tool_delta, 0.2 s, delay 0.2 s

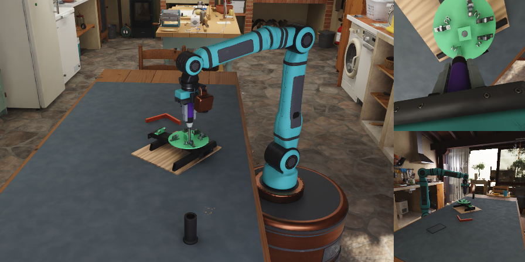R -23 640 1486, 0 100 0, 81 0 59, 29. Base. Camera 846, 0 43 90, 100 -1 0

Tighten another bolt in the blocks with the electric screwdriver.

R495499472500500500471
